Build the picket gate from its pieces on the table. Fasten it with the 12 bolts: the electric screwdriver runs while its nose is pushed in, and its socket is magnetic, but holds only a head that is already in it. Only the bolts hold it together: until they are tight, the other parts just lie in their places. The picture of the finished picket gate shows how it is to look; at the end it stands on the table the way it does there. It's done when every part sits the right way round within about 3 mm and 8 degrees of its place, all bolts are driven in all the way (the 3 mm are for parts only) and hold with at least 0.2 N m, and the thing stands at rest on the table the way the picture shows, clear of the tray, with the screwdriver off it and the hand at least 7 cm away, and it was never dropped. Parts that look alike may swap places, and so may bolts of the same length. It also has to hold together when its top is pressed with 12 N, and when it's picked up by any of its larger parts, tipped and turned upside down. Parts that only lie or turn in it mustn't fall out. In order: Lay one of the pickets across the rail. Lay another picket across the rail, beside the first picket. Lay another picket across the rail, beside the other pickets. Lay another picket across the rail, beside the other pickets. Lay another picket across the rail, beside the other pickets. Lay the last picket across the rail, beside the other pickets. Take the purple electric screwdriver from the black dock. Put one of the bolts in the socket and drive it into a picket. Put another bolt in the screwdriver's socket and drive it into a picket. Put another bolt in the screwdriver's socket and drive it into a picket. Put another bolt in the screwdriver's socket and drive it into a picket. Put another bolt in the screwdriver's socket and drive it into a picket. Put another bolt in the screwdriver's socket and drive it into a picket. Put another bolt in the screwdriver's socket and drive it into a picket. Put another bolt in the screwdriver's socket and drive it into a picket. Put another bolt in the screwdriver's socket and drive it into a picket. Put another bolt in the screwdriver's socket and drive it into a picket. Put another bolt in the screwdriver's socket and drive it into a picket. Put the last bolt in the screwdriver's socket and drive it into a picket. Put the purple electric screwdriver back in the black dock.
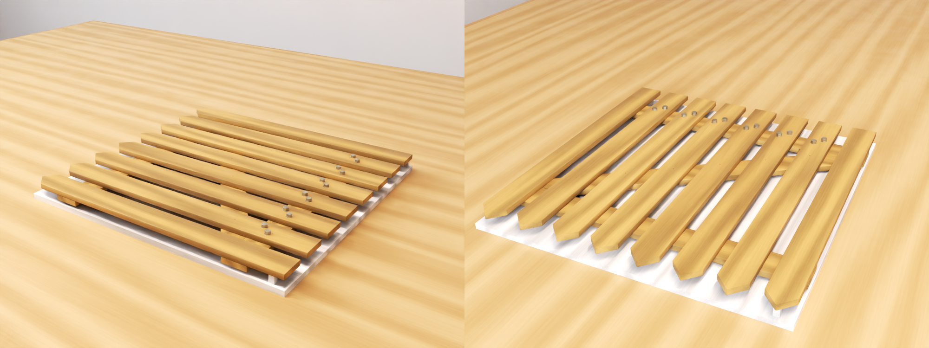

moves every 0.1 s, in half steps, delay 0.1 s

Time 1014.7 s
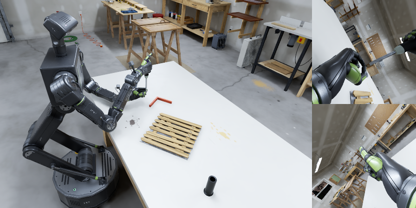C536 R487645575485489598598484513000t568593579i522536568m506531558r489529555l473536568e437703475 L493701560590476464463500407000t517461606i519448608m506457569r490459561l478460555e379714593

R498500499
hold
Lt500498499
hold
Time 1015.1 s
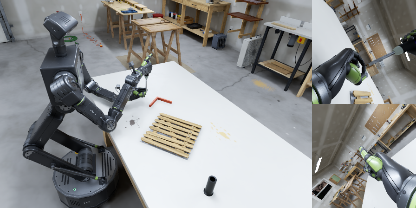C536 R488646575485489598598484513000t568593579i522536568m506531558r489529555l473536568e437703475 L493701559590476464463500407000t517461606i519448608m506457569r490459561l478460555e379714593

hold
hold
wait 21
R497500497
R498504499
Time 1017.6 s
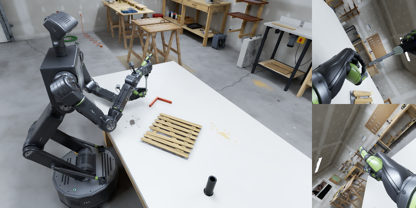C536 R487646575485489598598484513000t568593579i522536568m506531558r489529555l473536568e437703475 L493701560590476464463500407000t517461606i519448608m506457569r490459561l478460555e379714593

R498504499
hold
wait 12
R498498499
R500502497
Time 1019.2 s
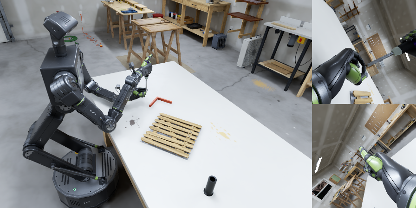C536 R488647575485489598598484513000t568593579i522536568m506531558r489529555l473536568e437704475 L493701559590476464463500407000t517461606i519448608m506457569r490459561l478460555e379714593

R500508497
R497506497
R496502499
hold
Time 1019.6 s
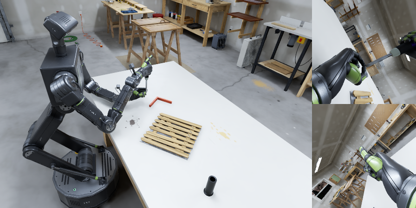C536 R488649575485489598598484513000t568593579i522536568m506531558r489529555l473536568e436704474 L493701559590476464463500407000t517461606i519448608m506457569r490459561l478460555e379714593

hold
R498496499
R498494499
R498490499
R498484499
R498482499
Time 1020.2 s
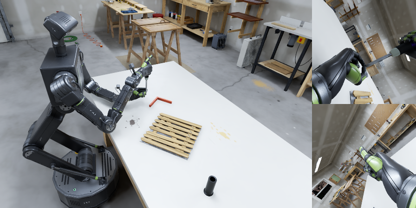C536 R488648575485489598598485513000t568593579i522536568m506531558r489529555l473536568e436704474 L493701559590476464463500407000t517461606i519448608m506457569r490459561l478460555e379714593

R498482499
L498498499
hold
hold
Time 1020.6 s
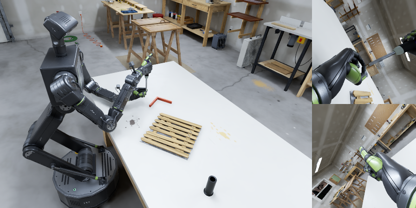C536 R488646575485489598598485513000t568593579i522536568m506531558r489529555l473536568e437703475 L493701560590476464463500407000t517460606i519448607m506457569r490459561l478460555e379714593

hold
hold
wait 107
R497494497
R496488499 Lt500502500i500498500m500500502r500500502l501500501
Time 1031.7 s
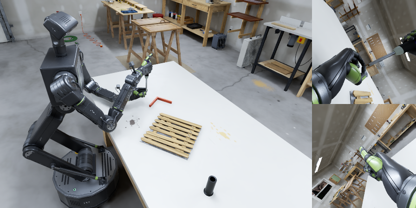C536 R488646575485489598598484513000t568594579i522536568m506531558r489529555l473536568e437703475 L493701559590476464463500407000t517460606i519448607m506457569r490459561l478460555e379714593

R496480499 L497498500t500505501i499494501l500500502
R496476499e516488500 L497498503503500500500t500506501i499492501m500500502r500499503
R497476497498498499500 L496500507509504502500t500503500i499496500m500500502r500500502l500500502
R497482497498496499500 L493502512516508506500t500501500m500500502r500500502
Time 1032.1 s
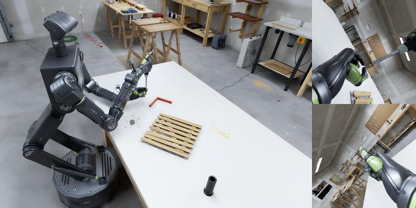C536 R487642575485489598598484513000t568594579i522536567m506531558r489529555l473536568e439702476 L492701560590476463463502407000t517465606i518442608m506457571r490459564l478460557e379714594

R497488497500496500500e519486487 L489502520522512508500m500500502
R496492499500496500500 L486504527528514510500m500500502r500501501l500501501
R497490497498496499500e521484481 L486504530531516510500
R496492499497496500500 L486504530534516509500
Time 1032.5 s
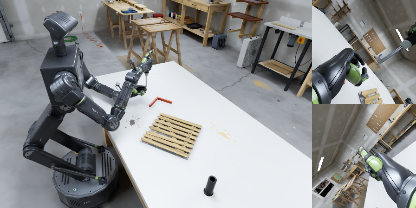C536 R487640575482489598597484516000t568594579i522536567m506531558r489529555l473536568e443699472 L490703565587492451452517414001t517465606i518441608m506457574r490460566l478461559e375709607

R497492497500496500500 L489504530534516509500l501500501
R497492497500494500500 L489504530534516509500
R497490497 L486504530532516508500
R497490497498496499500 L484504529532516508500
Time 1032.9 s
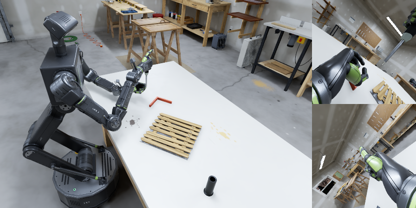C536 R487639574479489597597485519000t568594579i522536567m506531558r489529555l473536568e445697471 L488705571581509442442531424001t517465606i518441608m506457574r490460566l479461560e372703617

R497490497498496499500 L486504527532516508500
R498492496498496499500 L487506528533516507500
R497492495500496500500 L487506528533518507500
R495490496500494500500 L487504528532518508500
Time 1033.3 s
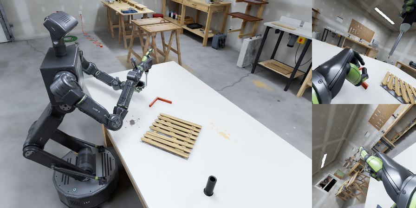C536 R486638574476489597596484522000t568594579i522536567m506531558r489529555l473536568e447695469 L484707577573528437432544441001t517465606i518441608m506457574r490460566l479461560e370694629

R497488497 L487502528532516508500
R498490496498496499500 L486506527533518507500
R495492496498496499500 L486506527533518507500
R495490496500496500500 L487506528531518507500
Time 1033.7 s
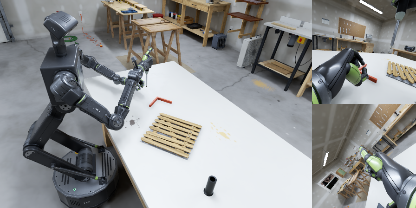C536 R486636574473489596595484526000t568594579i522536567m506531558r489529555l473536568e450693467 L481710584561550438422552465001t517465606i518441608m506457574r490460566l479461560e368681639

R495490496500496500500 L487504528531518507500
R498492496498496499500 L487504528529518506500
R498492496498496499500 L488504524526518506500e499470517
R498492496500496500500 L488508521526516506500e518440528
